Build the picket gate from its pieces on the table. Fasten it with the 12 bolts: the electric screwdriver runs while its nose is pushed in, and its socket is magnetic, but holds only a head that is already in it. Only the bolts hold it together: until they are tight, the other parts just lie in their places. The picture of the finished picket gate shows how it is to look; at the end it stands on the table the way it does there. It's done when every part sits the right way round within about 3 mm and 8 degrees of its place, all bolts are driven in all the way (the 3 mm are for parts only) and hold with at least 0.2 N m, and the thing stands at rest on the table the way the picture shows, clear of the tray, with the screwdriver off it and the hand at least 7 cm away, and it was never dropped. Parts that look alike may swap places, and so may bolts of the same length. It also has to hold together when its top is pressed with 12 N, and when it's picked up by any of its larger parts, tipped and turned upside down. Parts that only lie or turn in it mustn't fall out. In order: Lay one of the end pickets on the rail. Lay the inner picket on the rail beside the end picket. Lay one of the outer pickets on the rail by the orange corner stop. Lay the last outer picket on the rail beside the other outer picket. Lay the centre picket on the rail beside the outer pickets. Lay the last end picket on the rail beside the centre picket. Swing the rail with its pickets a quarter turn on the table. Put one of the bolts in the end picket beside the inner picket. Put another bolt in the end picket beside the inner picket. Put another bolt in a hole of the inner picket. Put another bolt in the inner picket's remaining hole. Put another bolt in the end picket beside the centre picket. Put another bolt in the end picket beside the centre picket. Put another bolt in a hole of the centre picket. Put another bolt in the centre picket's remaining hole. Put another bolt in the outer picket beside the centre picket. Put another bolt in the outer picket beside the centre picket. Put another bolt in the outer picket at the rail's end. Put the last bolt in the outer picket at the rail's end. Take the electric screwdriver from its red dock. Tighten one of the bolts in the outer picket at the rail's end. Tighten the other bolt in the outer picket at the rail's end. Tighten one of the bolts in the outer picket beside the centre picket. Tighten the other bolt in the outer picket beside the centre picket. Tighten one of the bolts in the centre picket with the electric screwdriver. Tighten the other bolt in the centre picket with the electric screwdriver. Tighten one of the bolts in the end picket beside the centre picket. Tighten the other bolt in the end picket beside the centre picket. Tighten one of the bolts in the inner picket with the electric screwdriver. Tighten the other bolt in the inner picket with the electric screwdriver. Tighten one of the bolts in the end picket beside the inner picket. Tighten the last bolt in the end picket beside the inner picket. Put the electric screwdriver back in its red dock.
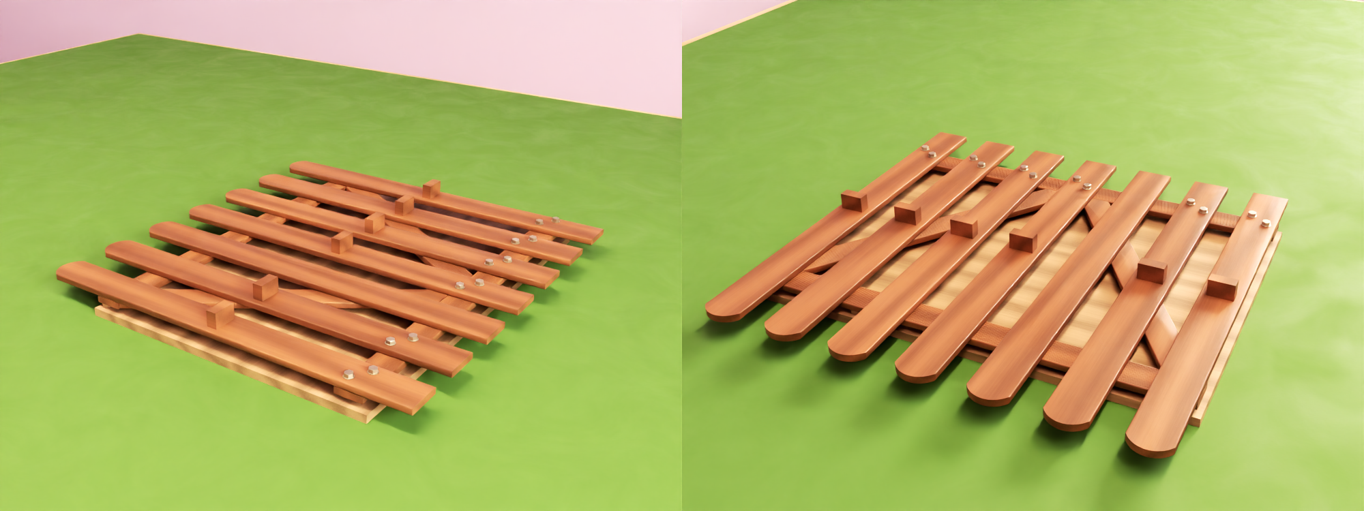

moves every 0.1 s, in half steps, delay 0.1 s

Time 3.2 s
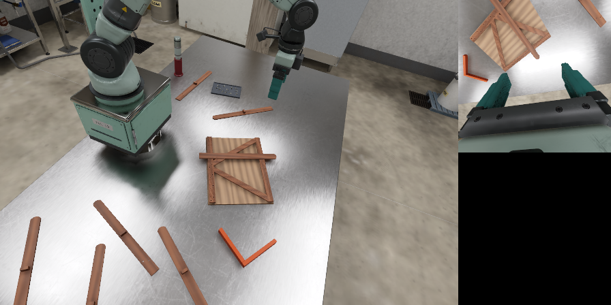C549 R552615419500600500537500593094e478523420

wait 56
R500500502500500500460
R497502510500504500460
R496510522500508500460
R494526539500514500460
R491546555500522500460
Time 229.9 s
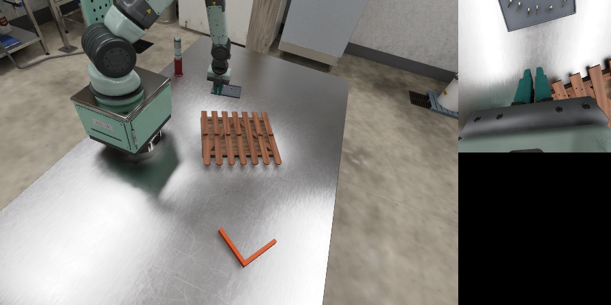C549 R509676490502599515599500486010e484541465

R498500520496462500500
R500502518496462500500
R500502518496462500500
R500502518496462498500
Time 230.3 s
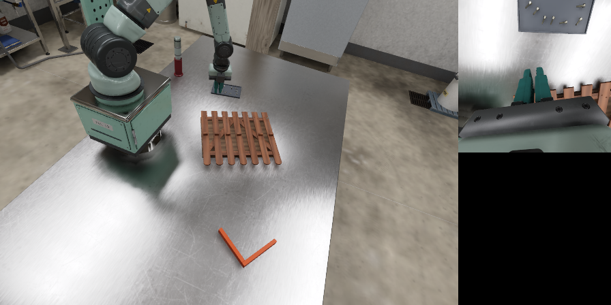C549 R509676494498599512599500514010e482543469

R502502518496462498500
R500502520496462498500
R500502520496462498500
R500502520498462498500
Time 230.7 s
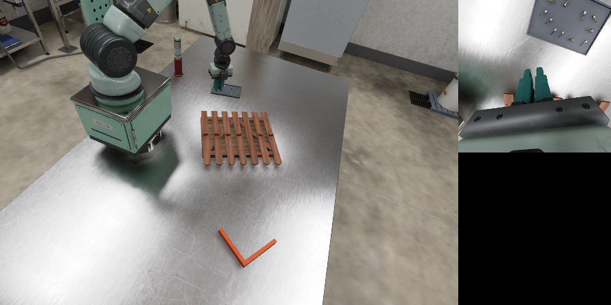C549 R509676498497600508591500541010e481545473

R502502518498462498500
R502502520498460498500
R502502520498462498500
R504502520498462498500
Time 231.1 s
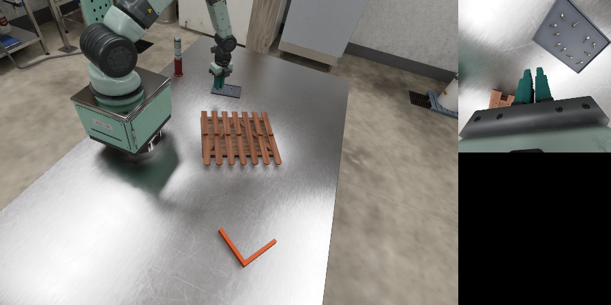C549 R509677502496600505576500565010e480546475

R502504520498462498500
R504502520498462498500
R502500520500462498500e508508499
R504500520500462498500
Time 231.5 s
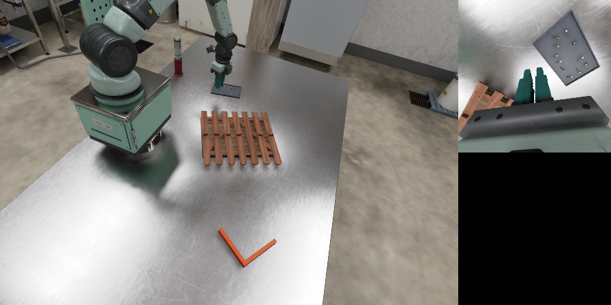C549 R510677506496600502555500583010e480549477

R504502520500462498500
R504502520500462498500
R506502518500462498500
R506502520500462498500
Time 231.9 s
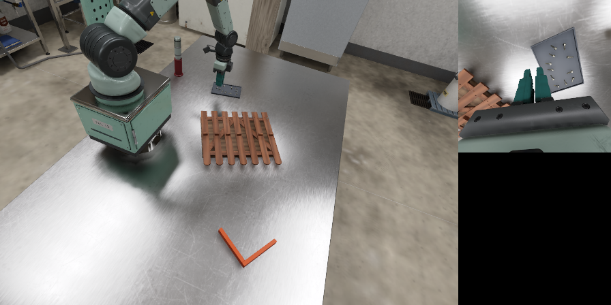C549 R510677510497600501531500595010e481550477

R504504520500462498500
R506504520500462498500
R506504520500462500500
R506502521500462500500
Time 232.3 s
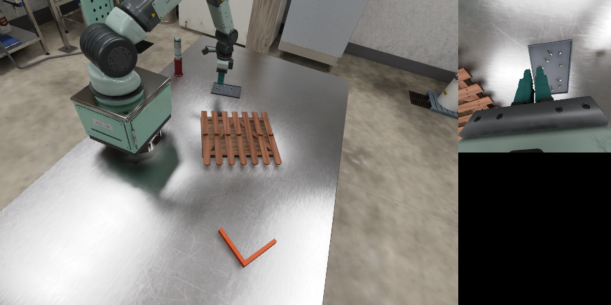C549 R512678515498600500502500600010e482552478

R506502520500462498500
R506504520500462498500
R506504518500462498500
R506504520500462500500
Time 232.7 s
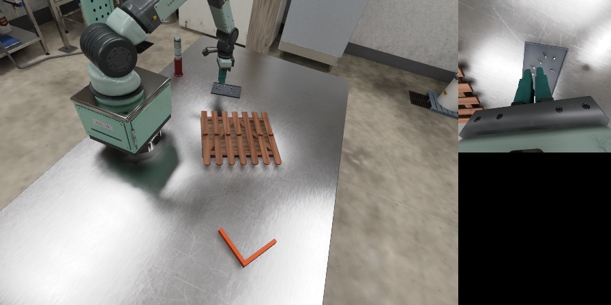C549 R513679519499600500475500597010e484555479

R506502521500462500500
R508504519500462500500
R508504521502460498500
R508504519502462498500
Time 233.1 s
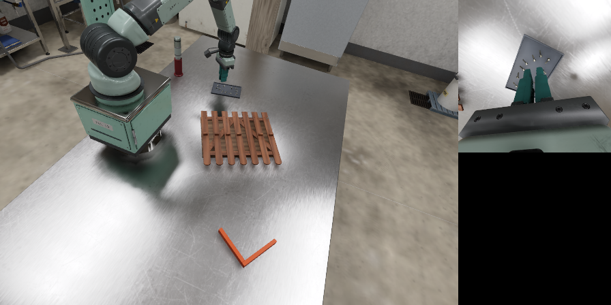C549 R514679523499600499449500586010e486558479

R506504521500462500500
R506504516500468500500
R503502510500482500500
hold
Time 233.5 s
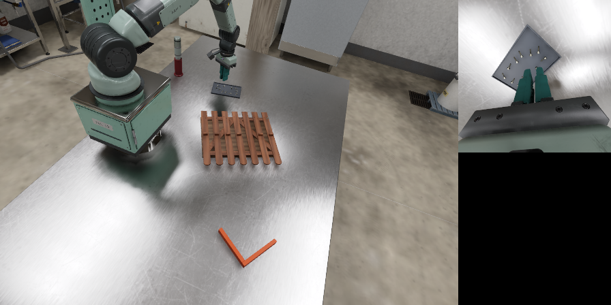C549 R516680527500600500429500571010e488561479

hold
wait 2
R502502504500494500500
R505504512500478500500
R508506517500468500500
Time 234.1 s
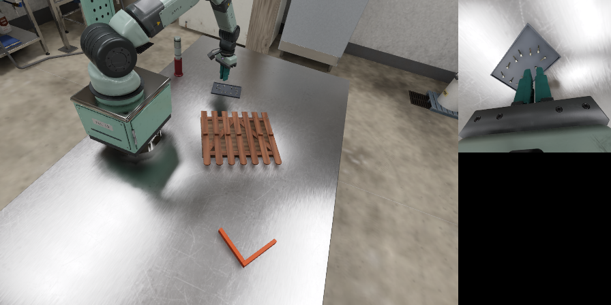C549 R516680527500600500428500569010e488562479

R508508517502466500500
R508508515502470500500
R505508512500476500500
R505510508500484500500
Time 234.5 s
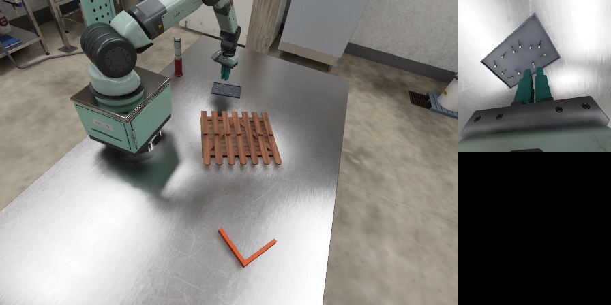C549 R517682531500600501414500551010e491566479

R502514504500492500500
R502514502
hold
hold
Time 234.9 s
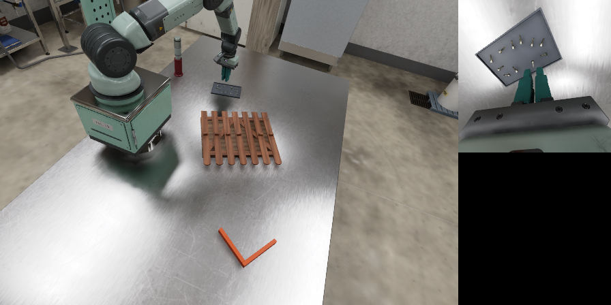C549 R518684532500600500410500544010e492569480

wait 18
R498502498
R498508496
R497514490
R492520481
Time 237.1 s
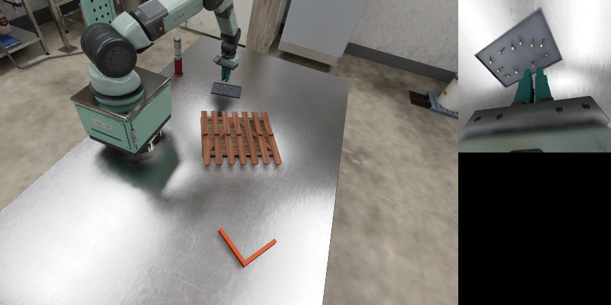C549 R518685531500600500410500544010e492569480

R490522477
R490522479500502500500
R494518484
R497514492
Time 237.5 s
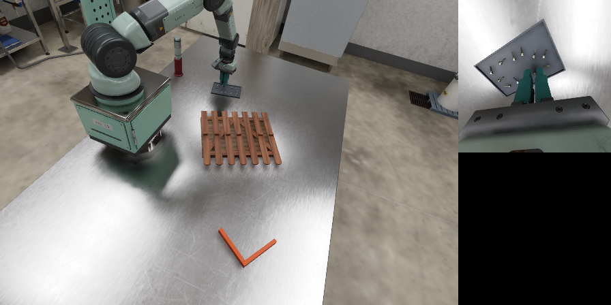C549 R516689527500600500410500545010e492569479

R500512498
R500510500
R500508500
R500506502
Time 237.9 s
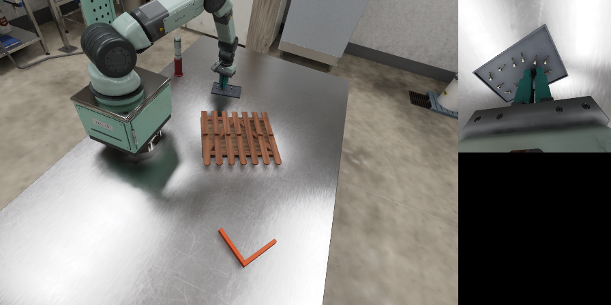C549 R516692526500600500411500545010e492571480

hold
hold
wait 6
R500500500500500500490
hold
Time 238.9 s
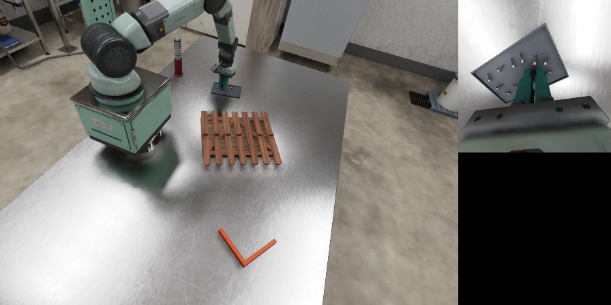C549 R516693526500600500411500545010e492571480

hold
hold
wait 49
R500494500
R500482498
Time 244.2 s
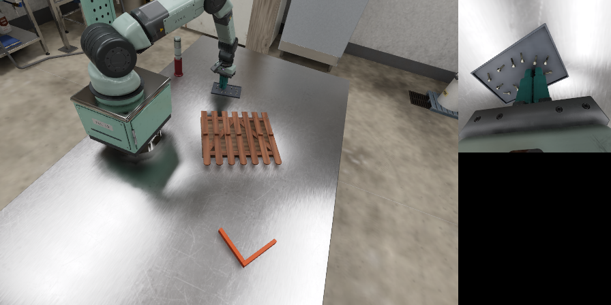C549 R516693526500600500411500545006e492571480

R505470493498498500500
R511462489494494503500
R520462478486488505500
R529464465479482508500
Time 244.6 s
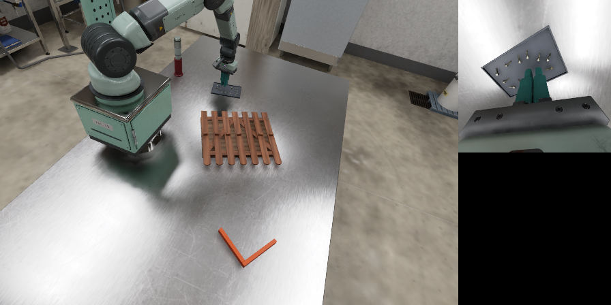C549 R517686525499600497409500542006e492568478

R534470456473478511500
R538474454471476511500
R538478454471476509500
R540482454471476507500
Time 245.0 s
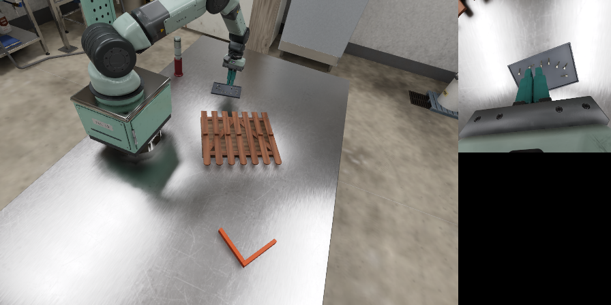C549 R525680516494597478404500527006e495569476

R540486456470476505500
R540486456470476505500
R540486456470476503500
R540488456470476501500
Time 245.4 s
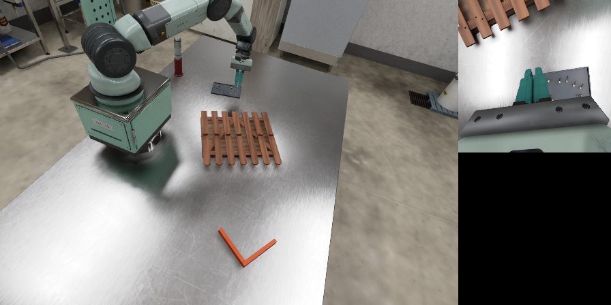C549 R533677506495590457401500510006e496576478

R540488456468474499500
R538488456470476499500
R538488458470476497500
R540492458470476497500
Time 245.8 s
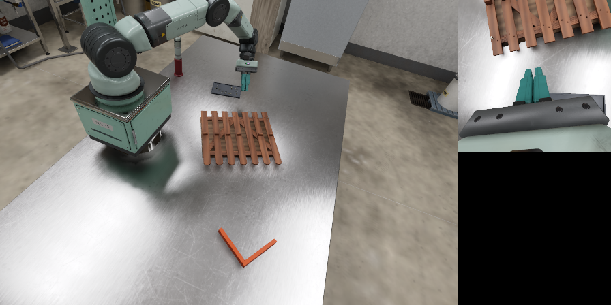C549 R541674497505579439400500492006e495582481

R538494458469474495500
R536494458469474493500
R536496460471476491500
R536498460471476491500
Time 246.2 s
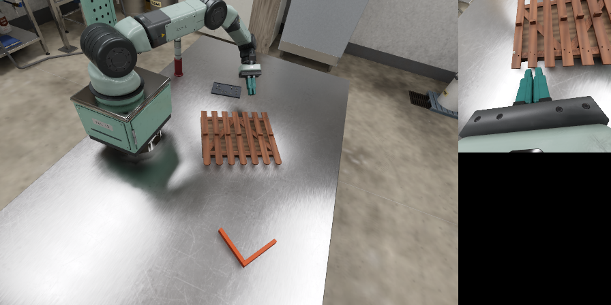C549 R549673488520563425403500474006e493586484

R534498462473476491500
R534498460473476489500
R536502460473476487500
R534508460473474487500
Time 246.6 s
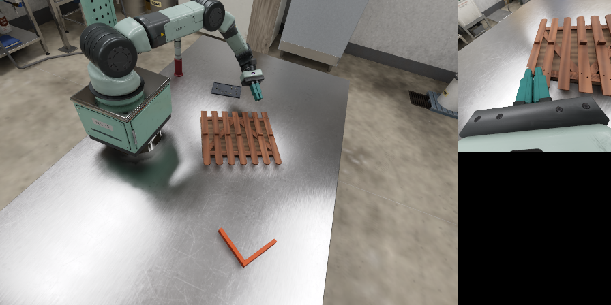C549 R557672480538545419409500458006e492590486

R532512461475476486500
R530516463477478486500
R525522471481482488500
R518528478487486489500
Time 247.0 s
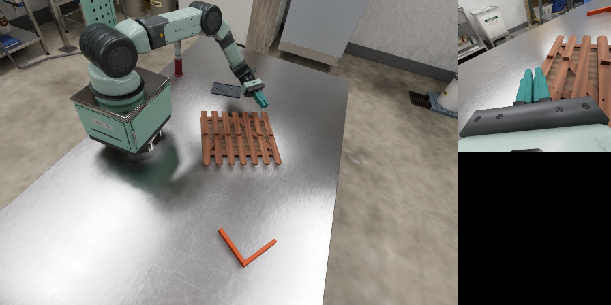C549 R563675472554526420417500444006e490596489

R511530487491492493500
R503528494
R500518498500498500500
hold
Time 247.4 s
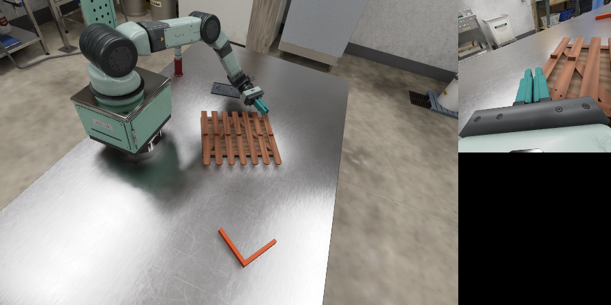C549 R565681470559519422420500440006e489604489

hold
hold
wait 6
R500502500
R500504498
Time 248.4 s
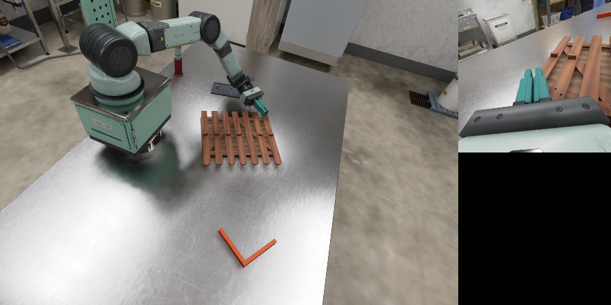C549 R565681470560520422421500439006e489604489

R498506498
R500508498
R500508500
R500506500
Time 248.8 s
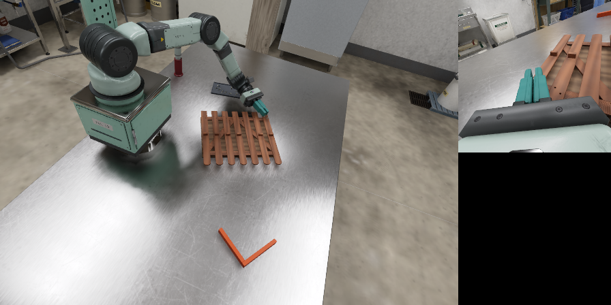C549 R565683470560520422421500439006e489605489

R500506502
hold
R500504500
R500504500
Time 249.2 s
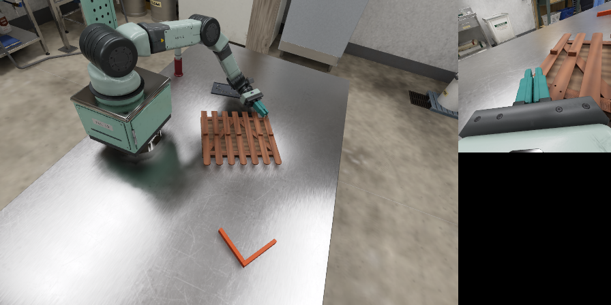C549 R565684470560520422421500439006e489607489

R500504500
R500504500
R500504500
R500504500
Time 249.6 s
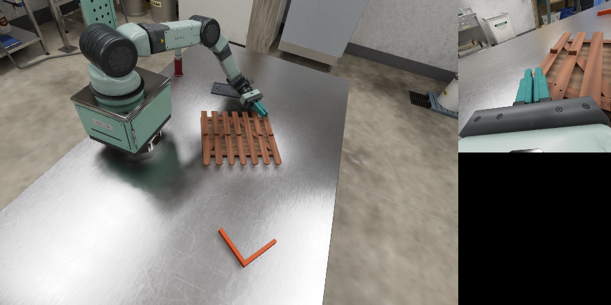C549 R565685470560520422421500439006e489607489

R500504500
R500504500
R500504500
R500504500
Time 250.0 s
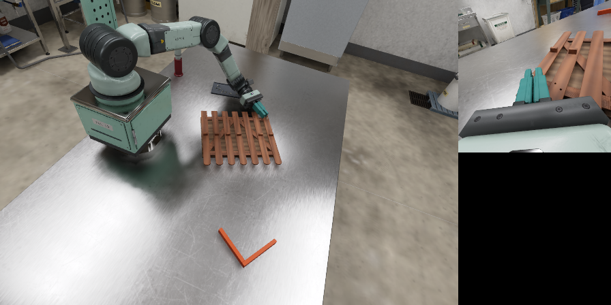C549 R565685470560520422421500439006e489608489

hold
hold
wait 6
Re487508509
Re487508509
